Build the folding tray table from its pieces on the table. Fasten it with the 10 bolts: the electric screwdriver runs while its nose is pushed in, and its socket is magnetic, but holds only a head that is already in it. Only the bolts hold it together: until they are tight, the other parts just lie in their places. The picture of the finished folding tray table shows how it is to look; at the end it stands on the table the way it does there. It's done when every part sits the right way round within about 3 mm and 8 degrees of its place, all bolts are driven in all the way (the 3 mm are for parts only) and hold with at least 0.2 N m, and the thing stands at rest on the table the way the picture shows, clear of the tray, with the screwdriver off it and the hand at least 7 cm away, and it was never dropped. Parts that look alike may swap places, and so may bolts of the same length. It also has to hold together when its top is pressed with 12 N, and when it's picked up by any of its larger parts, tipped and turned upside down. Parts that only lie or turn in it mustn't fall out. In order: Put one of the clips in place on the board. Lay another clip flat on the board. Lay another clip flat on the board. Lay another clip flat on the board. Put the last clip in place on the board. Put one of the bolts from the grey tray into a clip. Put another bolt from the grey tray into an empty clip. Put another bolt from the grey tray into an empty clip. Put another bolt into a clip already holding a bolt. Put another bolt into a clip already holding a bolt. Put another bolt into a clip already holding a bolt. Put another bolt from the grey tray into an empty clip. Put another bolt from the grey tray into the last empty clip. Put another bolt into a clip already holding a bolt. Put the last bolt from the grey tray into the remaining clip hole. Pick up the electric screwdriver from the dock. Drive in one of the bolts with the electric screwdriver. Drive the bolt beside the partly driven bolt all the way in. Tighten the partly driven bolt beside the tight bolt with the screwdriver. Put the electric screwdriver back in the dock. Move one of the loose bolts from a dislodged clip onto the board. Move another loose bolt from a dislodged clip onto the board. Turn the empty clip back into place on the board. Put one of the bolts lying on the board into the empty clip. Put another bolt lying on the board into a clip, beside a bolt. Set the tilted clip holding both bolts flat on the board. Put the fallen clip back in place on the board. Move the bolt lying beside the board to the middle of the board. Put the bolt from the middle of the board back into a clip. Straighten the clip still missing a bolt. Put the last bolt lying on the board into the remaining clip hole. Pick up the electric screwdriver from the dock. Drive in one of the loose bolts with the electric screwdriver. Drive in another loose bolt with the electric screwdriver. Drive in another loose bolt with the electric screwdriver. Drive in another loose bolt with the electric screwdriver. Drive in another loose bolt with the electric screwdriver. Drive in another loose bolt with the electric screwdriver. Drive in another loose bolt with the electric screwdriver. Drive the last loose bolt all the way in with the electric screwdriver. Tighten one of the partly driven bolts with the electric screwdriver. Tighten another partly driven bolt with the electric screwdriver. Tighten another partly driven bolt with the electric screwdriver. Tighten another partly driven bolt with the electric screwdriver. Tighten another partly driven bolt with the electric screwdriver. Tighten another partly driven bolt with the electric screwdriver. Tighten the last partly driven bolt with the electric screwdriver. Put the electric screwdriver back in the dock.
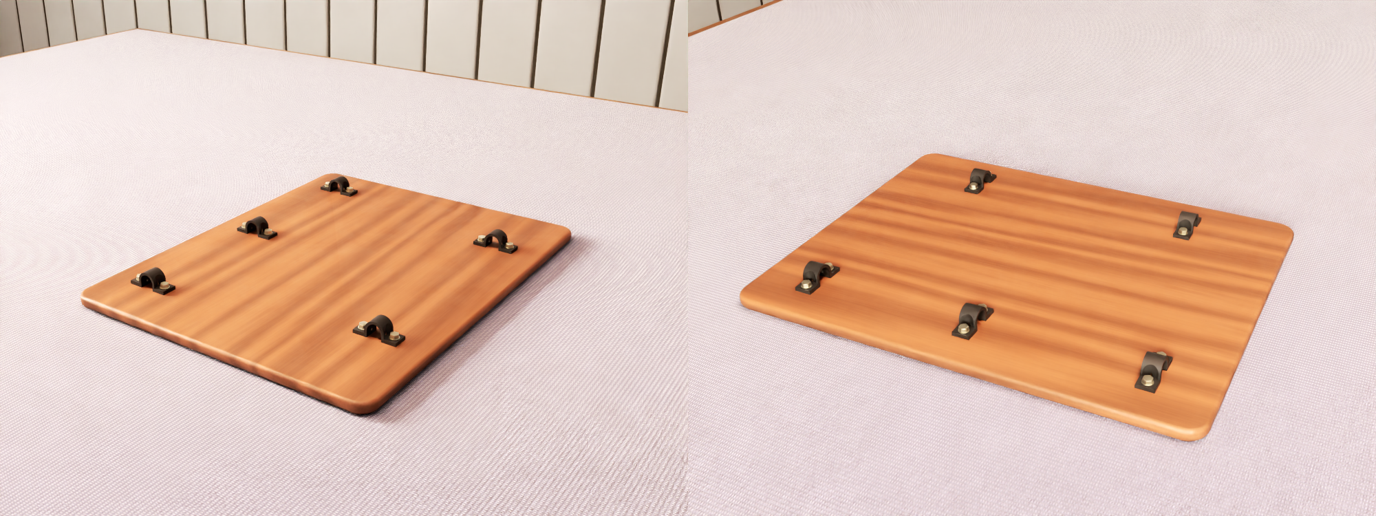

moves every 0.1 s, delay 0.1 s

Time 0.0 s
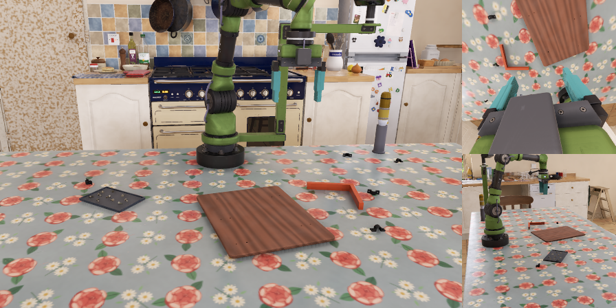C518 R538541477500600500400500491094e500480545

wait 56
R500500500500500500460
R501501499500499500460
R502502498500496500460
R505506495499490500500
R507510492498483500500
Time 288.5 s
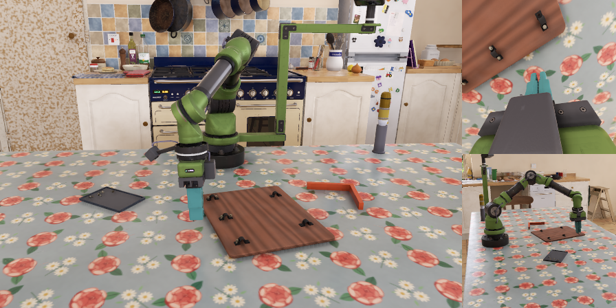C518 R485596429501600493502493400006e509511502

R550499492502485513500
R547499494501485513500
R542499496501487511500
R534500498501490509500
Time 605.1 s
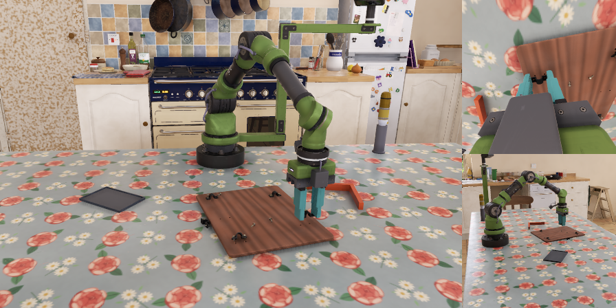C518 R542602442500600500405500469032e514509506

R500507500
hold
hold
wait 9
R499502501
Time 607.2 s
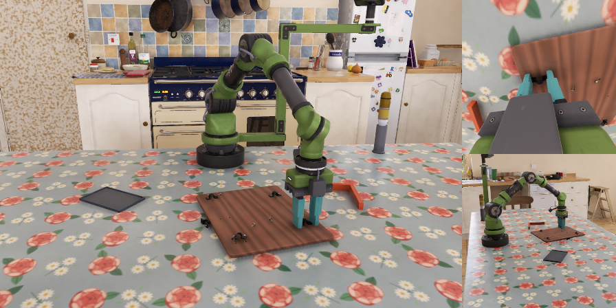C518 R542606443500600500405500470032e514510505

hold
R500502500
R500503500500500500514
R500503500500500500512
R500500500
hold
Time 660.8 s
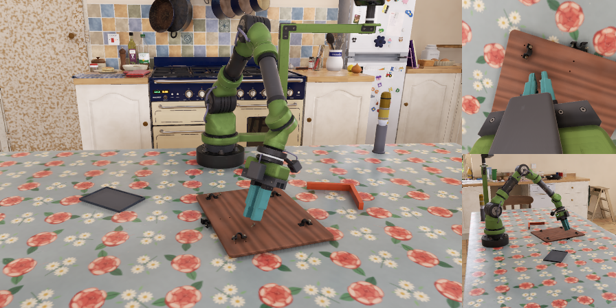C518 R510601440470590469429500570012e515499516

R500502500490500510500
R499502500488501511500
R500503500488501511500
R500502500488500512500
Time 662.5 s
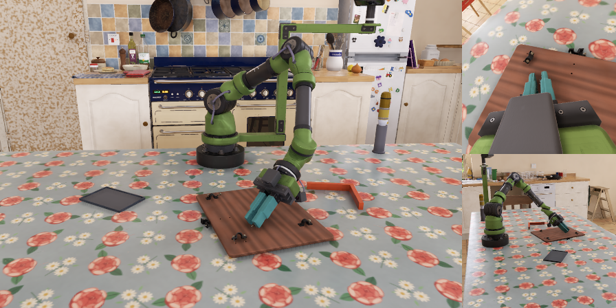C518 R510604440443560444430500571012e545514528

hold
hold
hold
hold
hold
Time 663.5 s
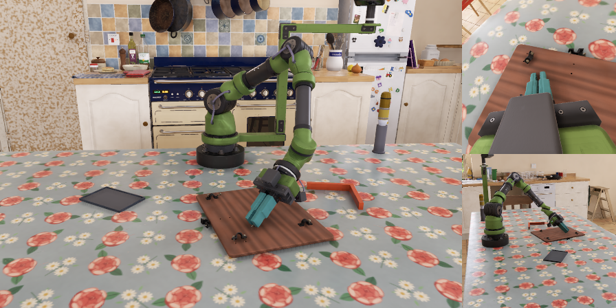C518 R510604440443560444430500571006e545514528

hold
hold
hold
hold
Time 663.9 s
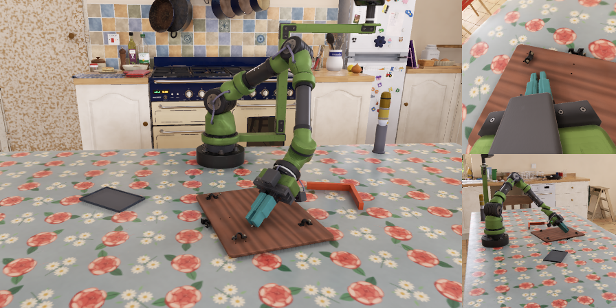C518 R510604440443560444430500571006e545514528

hold
hold
hold
hold
hold
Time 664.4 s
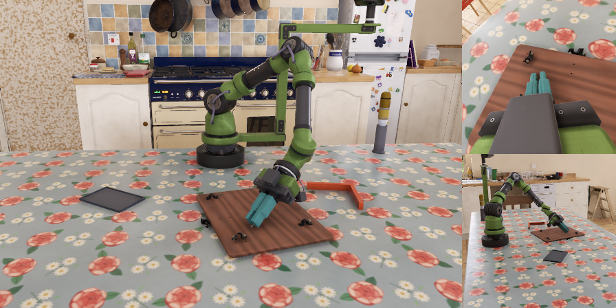C518 R510604440443560444430500571006e545514528

hold
hold
hold
R500499500
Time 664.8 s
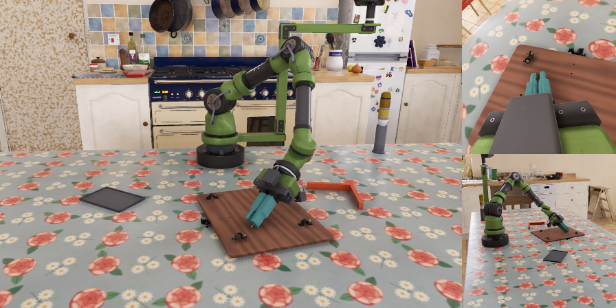C518 R510604440443560444430500571006e545514528

R500496500
R500493500
R500491499
R500491499
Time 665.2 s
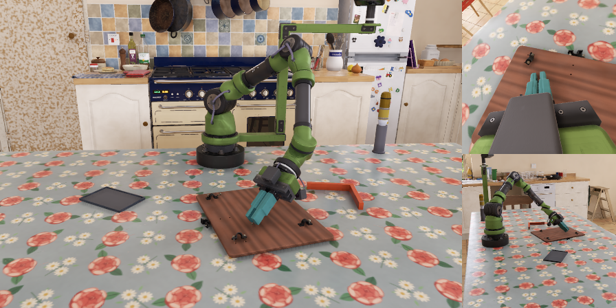C518 R510602440443560444430500571006e545513528

R500491500
R500492500e493491500
R500492500
R500490500e490490499
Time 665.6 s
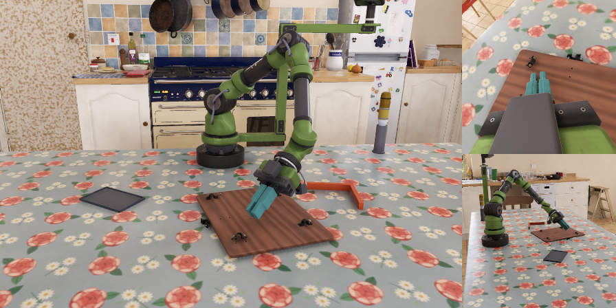C518 R510598440443560444430500571006e543510528

R501487500500500498500
R503490500502502493500
R509498500505503486500
R514504500509505478500
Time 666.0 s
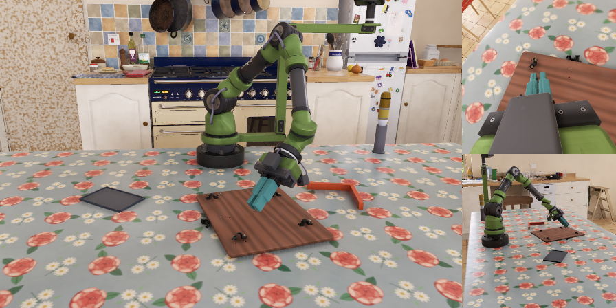C518 R512594440449568447432505573006e535503527

R521506500513507470500
R526505500518509465500
R529503501521511463500
R530502502523513465500
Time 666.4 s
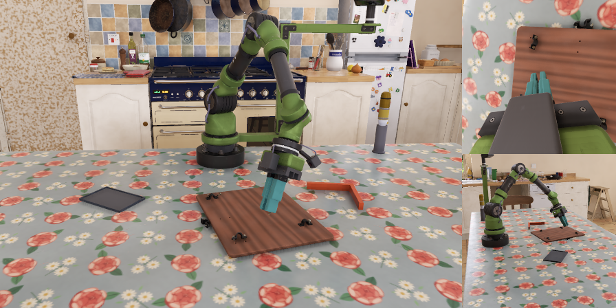C518 R522596440482594471448516584006e513497517

R529501504525513468500
R525500504523511473500
R519500503519508480500
R513504503513505487500
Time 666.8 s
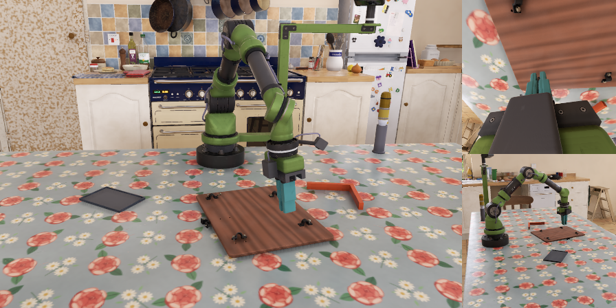C518 R532596441518598502467505594006e501504506

R507510502507503493500
R503513501503502498500
R501511500
R501507500500500500500
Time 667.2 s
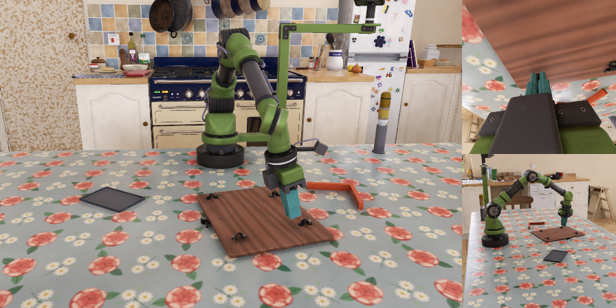C518 R534600442524597507470500595006e500508503

hold
hold
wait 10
R501501500
R502503501
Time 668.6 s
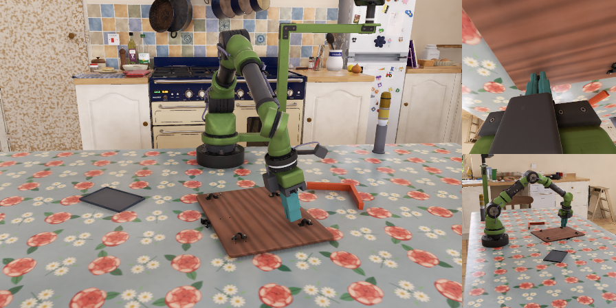C518 R534601442524597507470500595006e500508503

R504504501
R504504501
R504504500
R503504500
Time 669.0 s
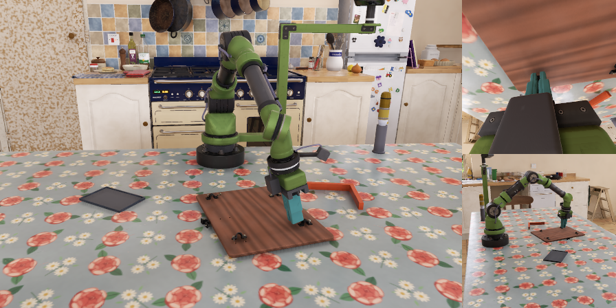C518 R536603442524597507470500595006e501509502

R502504501
R501503501
R500502500
R500502500
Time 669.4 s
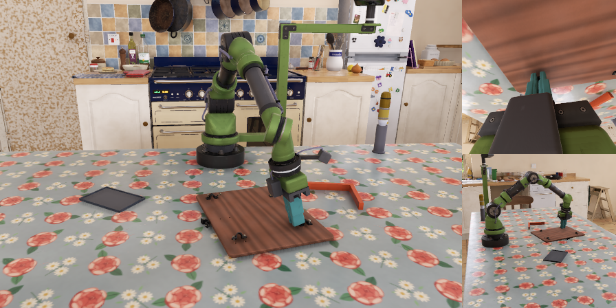C518 R537604442524597507470500595006e502509502

R500502500
R500502500
R500502500
R500502500
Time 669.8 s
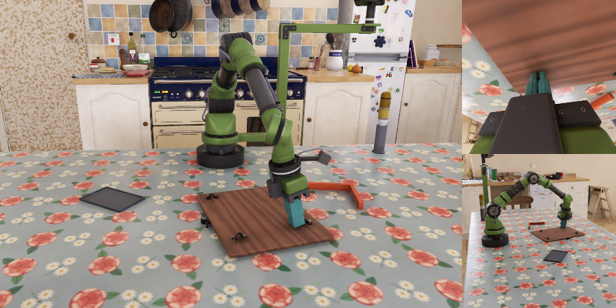C518 R537605442524597507470500595006e502510502

R500502500
R500502500
R500502500
hold
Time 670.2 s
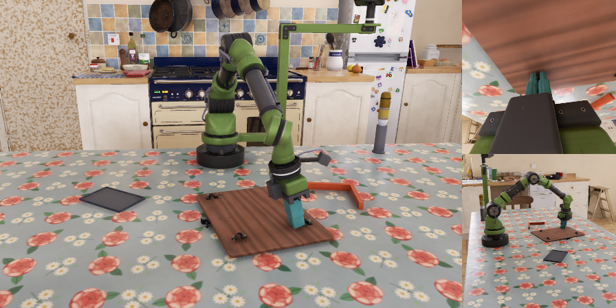C518 R537606442524597507470500595006e502510501

hold
hold
hold
Re511501502
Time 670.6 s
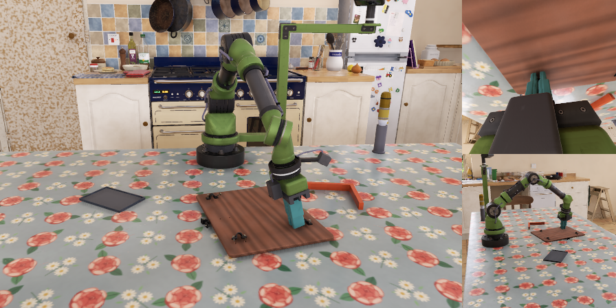C518 R537606442524597507470500595006e502510501

hold
hold
R501502500
hold
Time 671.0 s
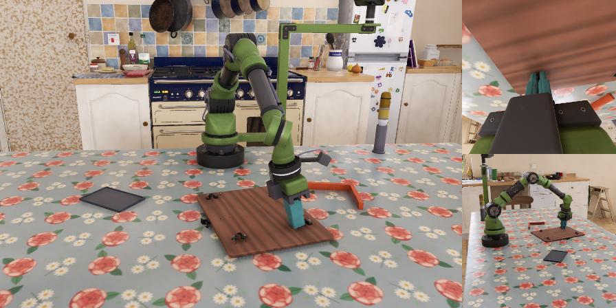C518 R537606442524597507470500595006e505510502

hold
R500502500500500500515
R500502500500500500506
hold
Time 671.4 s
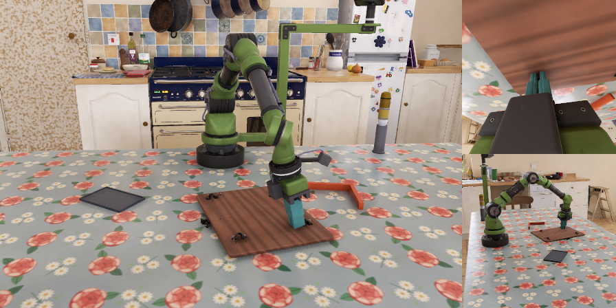C518 R537606442524597507470500595006e505510502

hold
hold
hold
hold
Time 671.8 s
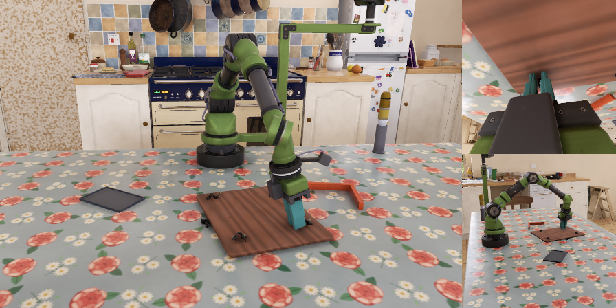C518 R537606442524597507470500595012e505510502

hold
hold
hold
hold
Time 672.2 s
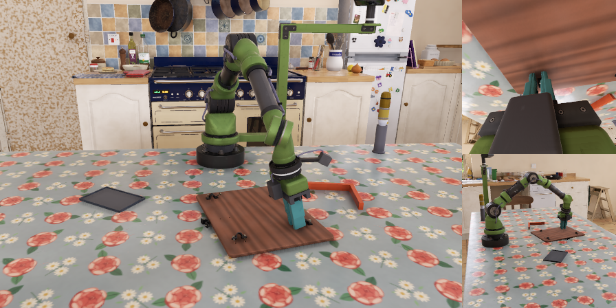C518 R537606442524597507470500595012e505510502

Re505501500
hold
hold
hold
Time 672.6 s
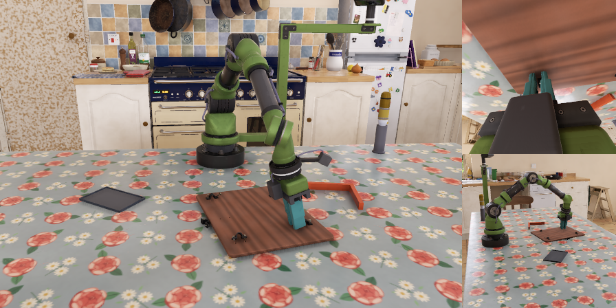C518 R537606442524597507470500595012e506510502

hold
hold
hold
hold
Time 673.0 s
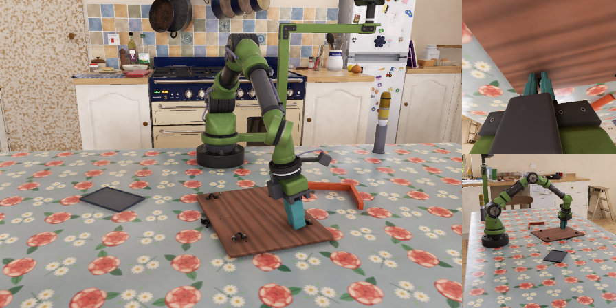C518 R537606442524597507470500595012e506510502

hold
R500501501
R500498501
R500495500
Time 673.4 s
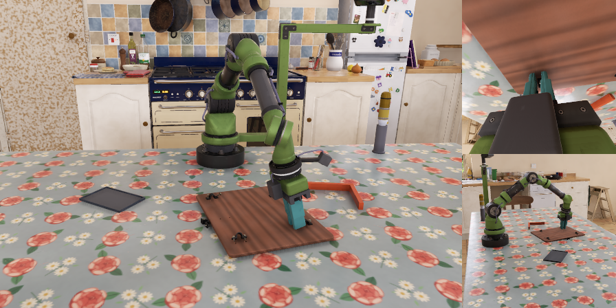C518 R537606442524597507470500595012e506510502

R500492499
R500490499
R500491500
R500492500500500500532
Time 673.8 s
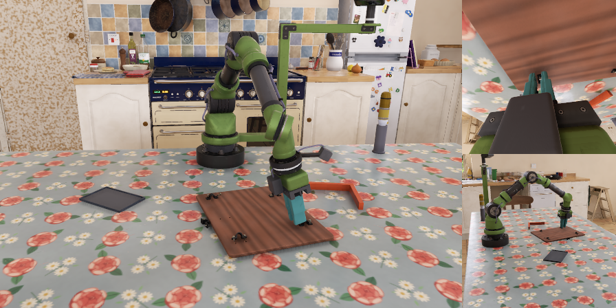C518 R537602442524597507470500595012e506509503

R500492501
R499491500500499500500
R498489499500498500500
R496490496498494500500
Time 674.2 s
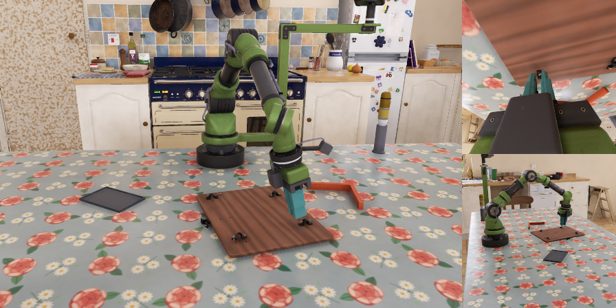C518 R536598442524597508469500595026e505507505

R492494492496488501500
R487498487494479502500
R482500481491470502500
R476501477490464503500
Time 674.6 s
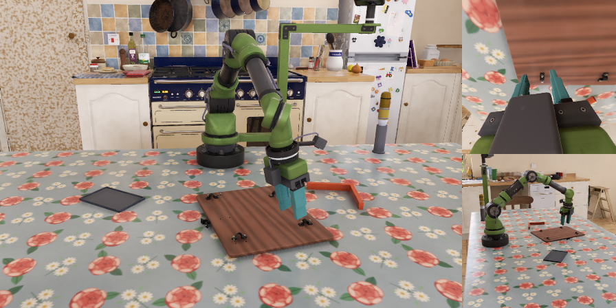C518 R532596438521598506448506585044e504508504

R472500476490460505500
R471500476491458505500
R471500476492457505500
R470502477494457506500
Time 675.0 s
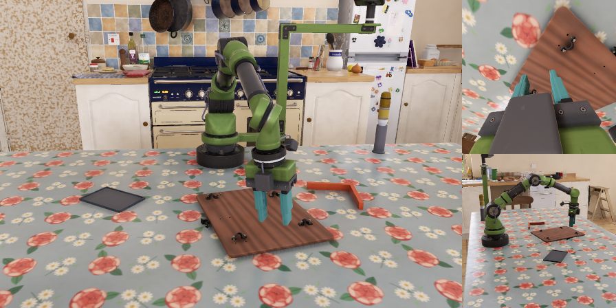C518 R519597427511599502406509533044e498514498

R471502478495459506500
R473501481497464506500
R478499485498471505500
R484501490499480503500
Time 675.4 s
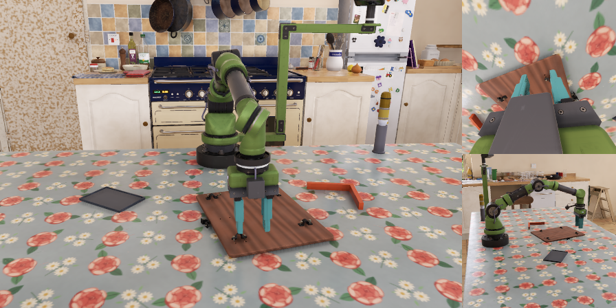C518 R507597419502600500402502480044e495522494

R491506494499489502500
R496509497500495501500
R499508499
R500506499
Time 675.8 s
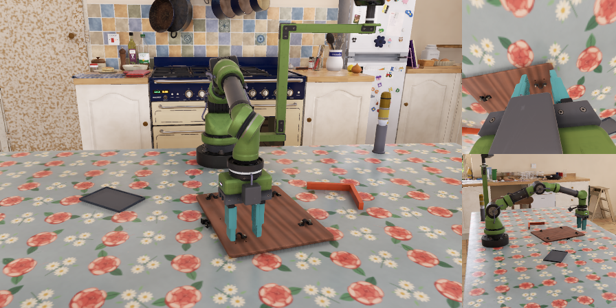C518 R505600417500600500405500470044e494525492

hold
R500501500499500500500
hold
R500499500500500500500
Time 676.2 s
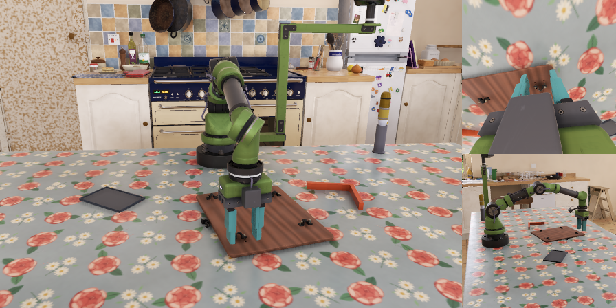C518 R505600417500600499405500470044e494524492

hold
hold
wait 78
R500498500
R500495500
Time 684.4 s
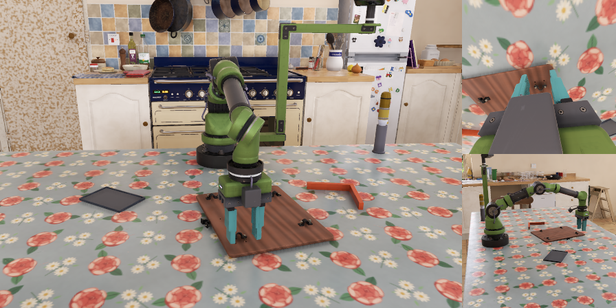C518 R505600417500600500405500470044e494525492

R500492500499500500500
R500490500498500501500
R499491499493500504500
R498495498486500507500
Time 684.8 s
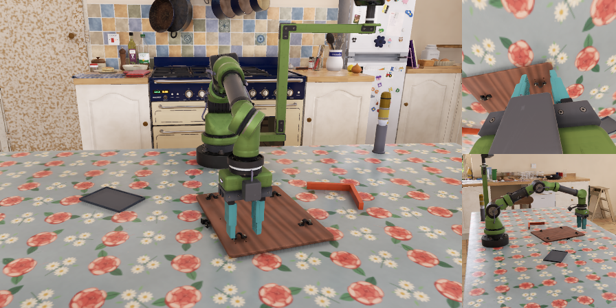C518 R505597417497600495405496470044e494520494

R497498498479501511500
R495498498473502513500
R496496498472501512500
R497496499475500509500
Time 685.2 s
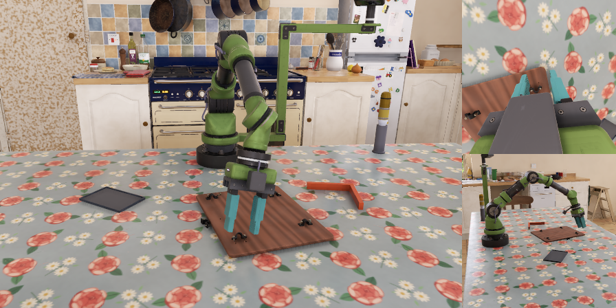C518 R503595416480590461407470478044e502505505

R498497500478500507500
R498498501479501506500
R499497503481500501500
R499499507483499496500
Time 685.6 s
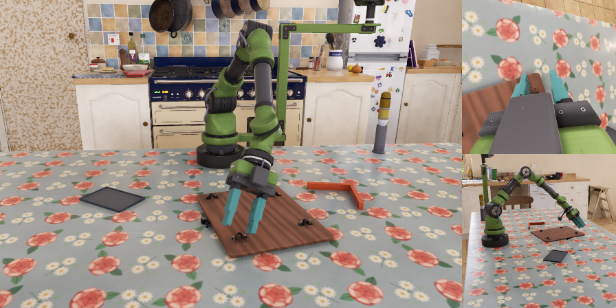C518 R502594417474573436410458489044e520504514

R498500509485498493500
R500496508487497491500
R501497508497495483500
R503501509507493476500e446465487
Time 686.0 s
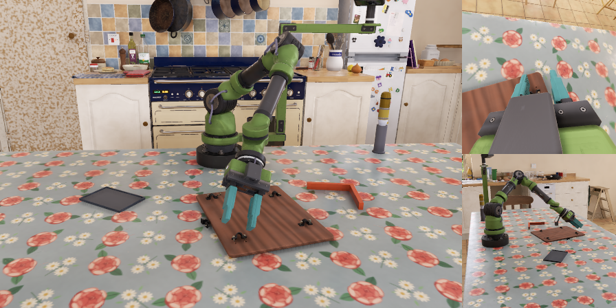C518 R502595421488565425405471490044e535509520

R503500508511493477500
R504501506511494483500e447478489
R503504503507496490500
R501512501504498495500
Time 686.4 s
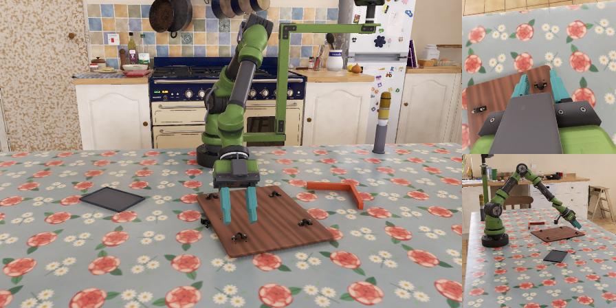C518 R503595424511575434402497480044e515499516

R501512500501499498500
R500509500
R500505500
R499502500
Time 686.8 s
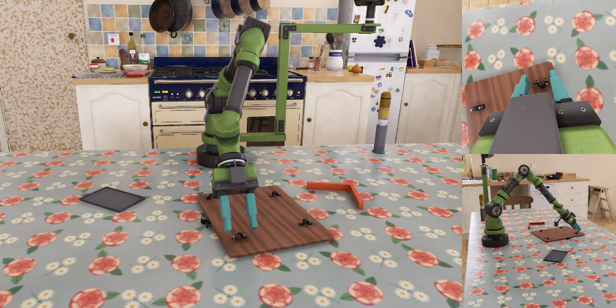C518 R504600424514575436402500479044e514501513

hold
hold
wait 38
R500502501
R500504502
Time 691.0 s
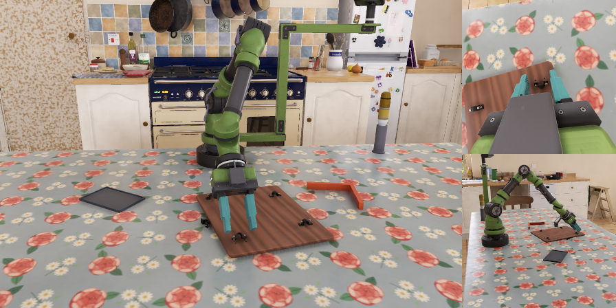C518 R504600424514575436402500479044e514501513

R500505502
R499505502
R499505502
R499505502
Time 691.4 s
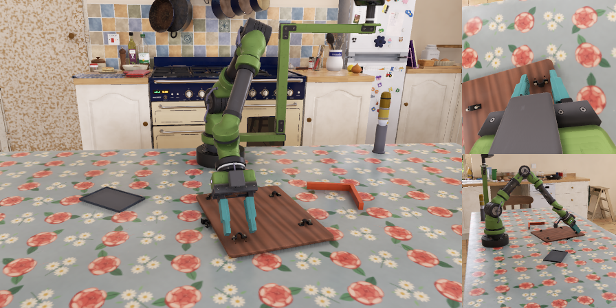C518 R503602425514575436402500479044e515502512

R500504501500499500500
R500503500
R500502500500500500500
R500502500
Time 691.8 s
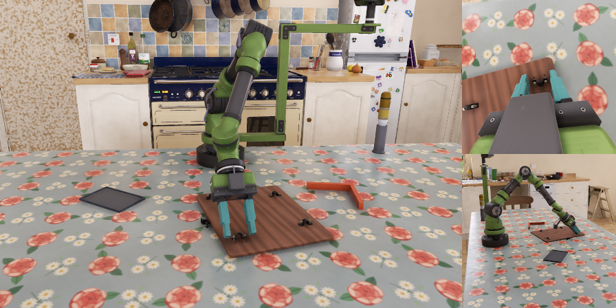C518 R503603425514575436402500478044e515503511

R500502500
R500502500
R500502500
R500502500
